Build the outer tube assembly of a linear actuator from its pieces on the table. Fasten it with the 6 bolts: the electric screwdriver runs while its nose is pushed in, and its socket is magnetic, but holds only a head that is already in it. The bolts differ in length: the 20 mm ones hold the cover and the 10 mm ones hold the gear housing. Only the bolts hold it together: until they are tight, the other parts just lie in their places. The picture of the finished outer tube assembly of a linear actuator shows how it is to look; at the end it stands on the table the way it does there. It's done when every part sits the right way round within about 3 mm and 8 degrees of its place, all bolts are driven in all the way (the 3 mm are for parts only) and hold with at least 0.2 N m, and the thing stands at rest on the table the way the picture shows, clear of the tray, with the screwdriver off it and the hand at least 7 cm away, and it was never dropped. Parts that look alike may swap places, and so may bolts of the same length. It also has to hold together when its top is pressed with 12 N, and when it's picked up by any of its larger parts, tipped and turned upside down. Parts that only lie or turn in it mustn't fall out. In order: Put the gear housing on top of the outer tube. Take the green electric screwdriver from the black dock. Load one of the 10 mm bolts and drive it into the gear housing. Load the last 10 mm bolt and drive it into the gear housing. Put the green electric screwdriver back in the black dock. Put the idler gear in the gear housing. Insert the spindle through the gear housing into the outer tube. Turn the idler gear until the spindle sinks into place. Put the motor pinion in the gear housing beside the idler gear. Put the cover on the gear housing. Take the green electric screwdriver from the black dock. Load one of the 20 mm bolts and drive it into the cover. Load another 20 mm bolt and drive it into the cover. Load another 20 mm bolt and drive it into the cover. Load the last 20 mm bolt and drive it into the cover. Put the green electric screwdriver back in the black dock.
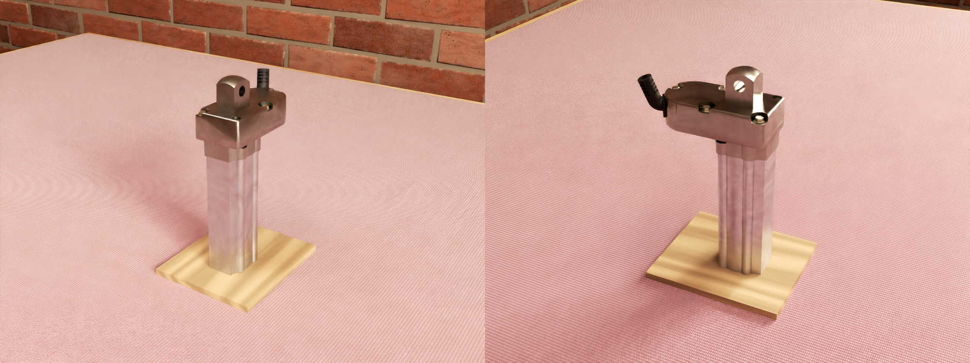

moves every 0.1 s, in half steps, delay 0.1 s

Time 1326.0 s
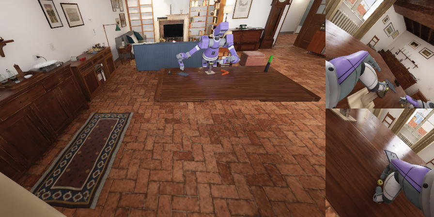C536 R567705781500600499522499402015t517526607i517568608m507543574r490540566e600671862 L683659731406513533533502594024t515480624i515426625m506456575r490460566e781678794

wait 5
R501502502
hold
R500502500
R500502500
R500502500
R500502500
Rt500501500i500499500
Rt500502499i501497499m500500499r500500498
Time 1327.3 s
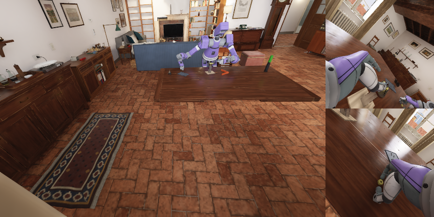C536 R567705781500600499522499402015t517526607i517568608m507543574r490540566e601672862 L683659731406513533533502594024t515480624i515426625m506456575r490460566e781678794

Rm500500497r500500497
R500502500t500502499i500498499
Ri500499500m500500497r500500497
Rt500502500i500499500m500500497r500501498
R500502500r500501498
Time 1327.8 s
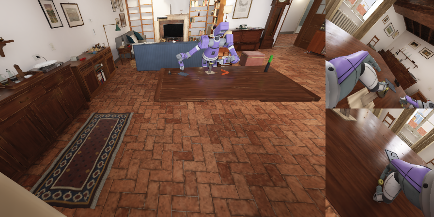C536 R567705781500600499522499402011t517528606i518565607m507543571r490540562e601672862 L683659731406513533533502594024t515480624i515426625m506456575r490460566e781678794

Ri500499500
Rt500501500i500498500
Rt500501500r500500499
Rt500502500m500500499
Ri500499500
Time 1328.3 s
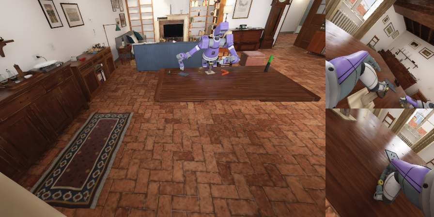C536 R567705781500600499522499402007t517531606i518563607m507543568r490541560e601672862 L683659731406513533533502594024t515480624i515426625m506456575r490460566e781678794

Ri500499500
hold
R500502500t500501500i500499500
hold
Ri500498500
Rt500501500
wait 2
Rt500502500
Re486476516
hold
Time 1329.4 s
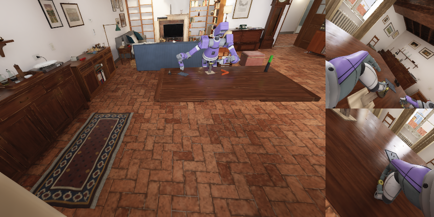C536 R567705781500600499522499402005t517532606i518562607m507543568r490541560e601672862 L683659731406513533533502594024t515480624i515426625m506456575r490460566e781678794

Ri500498500
hold
hold
R500502500500498500500
hold
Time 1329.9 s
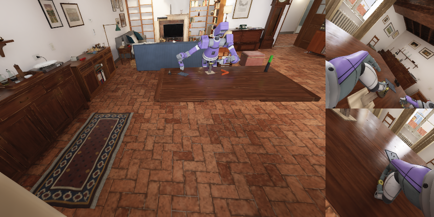C536 R567705781500600499522499402005t517533606i518561607m507543568r490541560e599669864 L683659731406513533533502594024t515480624i515426625m506456575r490460566e781678794

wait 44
Rt501502500
hold
Rt501502499
hold
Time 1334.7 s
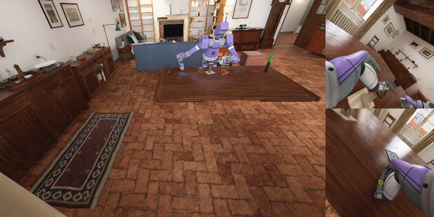C536 R567705781501600499522499403005t517533606i518561607m507543568r490541560e599669864 L683659731406513533533502594024t515480624i515426625m506456575r490460566e781678794

hold
hold
hold
hold
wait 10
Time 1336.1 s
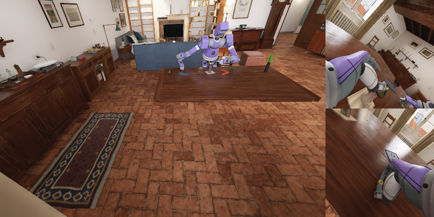C536 R567705781501600499522499403004t518533606i518561607m507543568r490541560e599669864 L683659731406513533533502594024t515480624i515426625m506456575r490460566e781678794

hold
hold
hold
hold
Rt499501500
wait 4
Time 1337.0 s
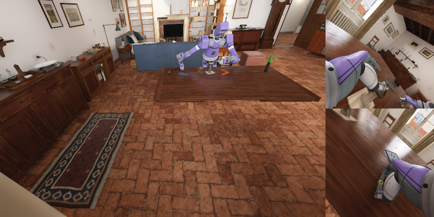C536 R567705781501600499522499403004t517533606i518561607m507543568r490541560e599669864 L683659731406513533533502594024t515480624i515426625m506456575r490460566e781678794

hold
hold
hold
hold
hold
Rt500502500
hold
hold
Ri500498499
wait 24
R500494500i500498500 L509498500
R500476500 L525494501
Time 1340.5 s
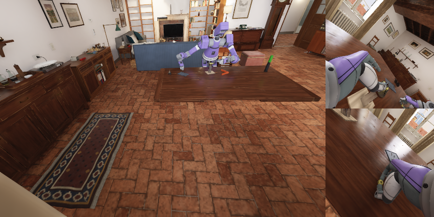C536 R567705781501600499522499403004t517533606i518561607m507543568r490541560e599669864 L684659731406513533533502594024t515480624i515426625m506456575r490460566e781678794

R502450499m500500501r500500501 L547490501
R508428498t501501499 L571484503
R530424488 L588480501
R557438476 L594480500
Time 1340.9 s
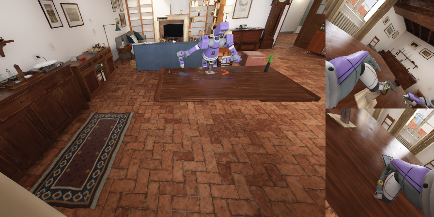C536 R567696781500600499522499403004t517533607i518561608m507543569r490541561e597666864 L693657731406513533533502594024t515480624i515426625m506456575r490460566e787677796

R580454467502502499500 L600478500
R587466464 L600478500
R590472460499502498500 L600476500
R591476459 L598478500
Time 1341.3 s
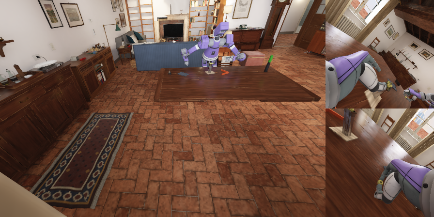C536 R585684774500600500521500402005t518532606i518561608m507543569r490541561e595664863 L717652732406513532533502594024t515480624i515426625m506456575r490460566e799674802

R592476461499502498500 L598478500
R591474464 L598478500e541474520
R593474463500502500500 L598478500
R593474463 L598478500
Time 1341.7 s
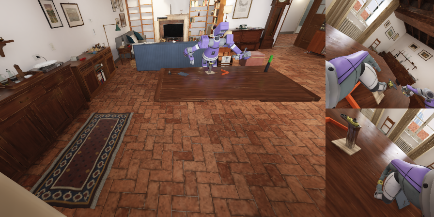C536 R605679766500600499520499402005t518532606i518561608m507543569r490541561e593662858 L738647732406513532533502594024t515480624i515426625m506456575r490460566e808669807

R595474462499502498500t499501500e482472446 L599478502
R591474464 L597478501
R592472461497502499500e494482425 L596480500
R592472461497502499500t500502499 L591480500
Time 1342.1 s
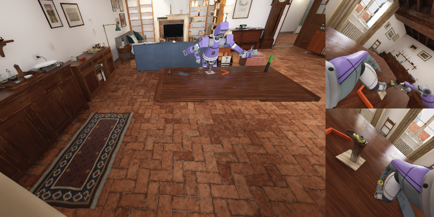C536 R625674758500600499518499402005t517532607i518561608m507543569r490541561e589655846 L759643733406513533533502594024t515480624i515426625m506456575r490460566e814664810

R597472461499502498500 L580482499
R592474461499502498500 L558486500
R592476461 L534492501
R593476463499502498500 L513498500
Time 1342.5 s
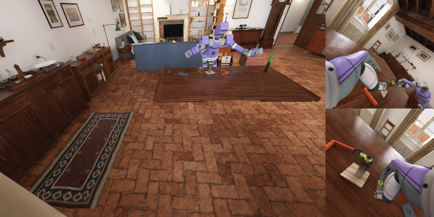C536 R645668750501600499516499401005t517533606i518561608m507543569r490541561e594657825 L774639733406513533533502594024t515480624i515426625m506456575r490460566e817659809

R595476462
R591476462
R587484464 L500500500
R582498466498502501500
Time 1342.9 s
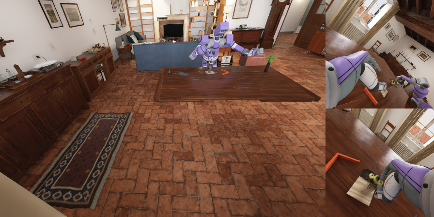C536 R665663742501600499515498401005t517533606i518561608m507543569r490541561e608660804 L775639733407513533533501594024t515480624i515426625m506456575r490460566e817658809

R559516475
R526532489
R504534500499500498500
hold
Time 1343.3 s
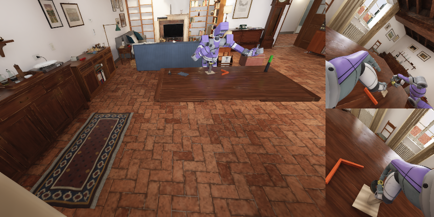C536 R675667738501600498514498401005t517533606i518561608m507543569r490541561e618661796 L775639733407513533533501594024t515480624i515426625m506456575r490460566e817658809

hold
hold
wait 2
Rt501502500
hold
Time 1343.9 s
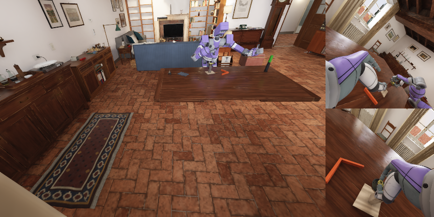C536 R675668738501600498514498401005t517533606i518561608m507543569r490541561e618663797 L775639733407513533533501594024t515480624i515426625m506456575r490460566e817658809

hold
hold
hold
hold
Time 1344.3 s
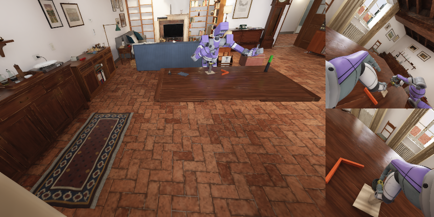C536 R675668738501600498514498401004t518533607i518561608m507543569r490541561e618663797 L775639733407513533533501594024t515480624i515426625m506456575r490460566e817658809

hold
hold
hold
hold
hold
hold
hold
Rt500502499
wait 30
Rt499501499
hold
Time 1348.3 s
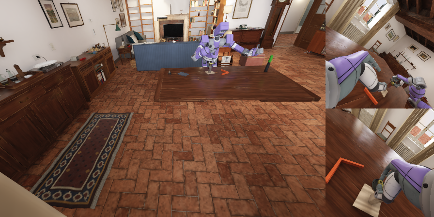C536 R675668738501600498514498401004t518533607i518561608m507543569r490541561e618663797 L775639733407513533533501594024t515480624i515426625m506456575r490460566e817658809

hold
hold
hold
Rt501502500
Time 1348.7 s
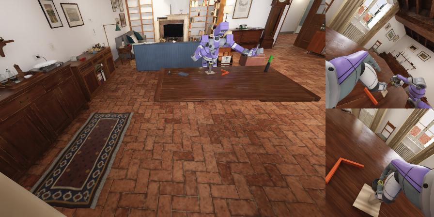C536 R675668738501600498514498401004t517533606i518561608m507543569r490541561e618663797 L775639733407513533533501594024t515480624i515426625m506456575r490460566e817658809

hold
hold
hold
R500502500500492500500
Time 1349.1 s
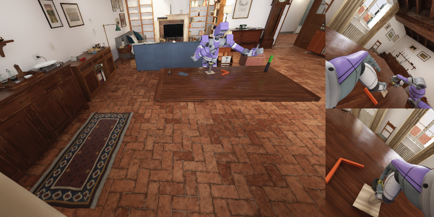C536 R675668738501600498514498401004t517533607i518561608m507543569r490541561e618663797 L775639733407513533533501594024t515480624i515426625m506456575r490460566e817658809

R500502500500484500500
R500502500502480499500
R502502499502480499500
R502506499500488500500
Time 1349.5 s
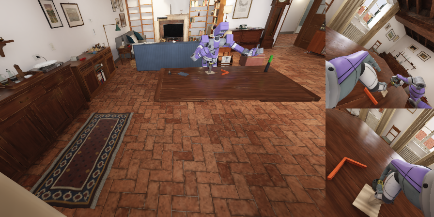C536 R675669738502600499526498403004t517533607i518561608m507543569r490541561e616662798 L775639733407513533533501594024t515480624i515426625m506456575r490460566e817658809

R500506500
R498506501
R500506500
R500508500
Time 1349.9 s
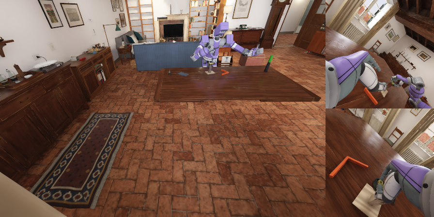C536 R675670738502600498529498404004t517533607i518561608m507543569r490541561e616663799 L775639733407513533533501594024t515480624i515426625m506456575r490460566e817658809

hold
R500504500
R500502500
R498502501
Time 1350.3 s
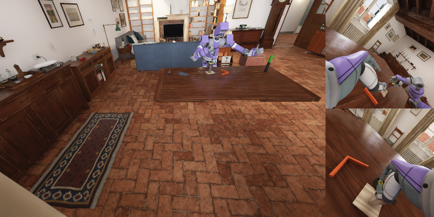C536 R675671738502600498529498404004t517533607i518561608m507543569r490541561e615663800 L775639733407513533533501594024t515480624i515426625m506456575r490460566e817658809

R496500500
hold
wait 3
R500502500
hold
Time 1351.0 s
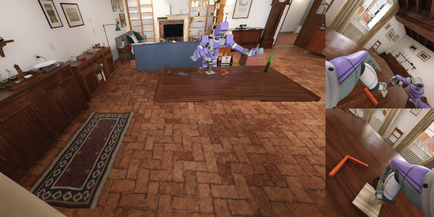C536 R674671738502600498529498404004t517533607i518561608m507543569r490541561e615663800 L775639733407513533533501594024t515480624i515426625m506456575r490460566e817658809

Rt500501499
hold
hold
hold
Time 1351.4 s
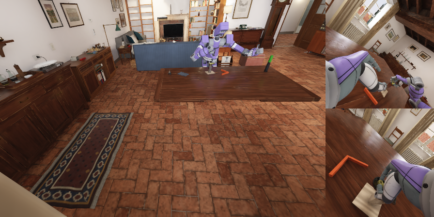C536 R674671738502600499529498404004t517533606i518561608m507543569r490541561e615663800 L775639733407513533533501594024t515480624i515426625m506456575r490460566e817658809

hold
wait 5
Ri500499500
Rt500499500i500501500
hold
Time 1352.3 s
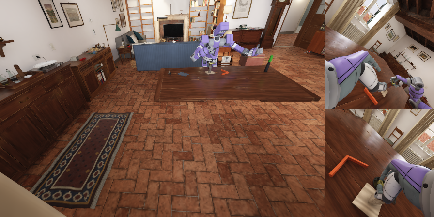C536 R674671738502600499529498404004t517533606i518561608m507543569r490541561e615663800 L775639733407513533533501594024t515480624i515426625m506456575r490460566e817658809

Rt500498500i500502500
Rt500497500i500503500
Rt500495501i499505500
Rt500493502i499507500m500500502r500499502
Rt500493501i499507500m500500504r500499503
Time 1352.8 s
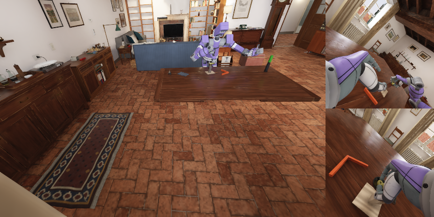C536 R674671738502600499529498404007t517531606i518562607m507543569r490541561e615663800 L775639733407513533533501594024t515480624i515426625m506456575r490460566e817658809

R499502498r500499504
Ri500500501m500500503
Ri500500501r500500502
Rt500504499i501495498m499500500r500501499
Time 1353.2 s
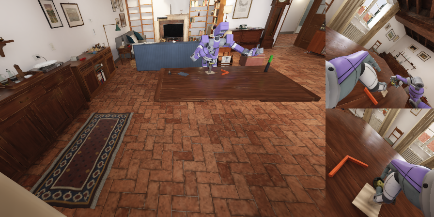C536 R674671738502600498529498404017t517525606i517569608m507543573r490540565e615663800 L775639733407513533533501594024t515480624i515426625m506456575r490460566e817658809

Rt500510497i501491496m500500497r500500497
Rt501513496i502489495
R500488500t500498502i500503502m500500499r500500499
R500470500t500494502i499507504m500500502r500500503
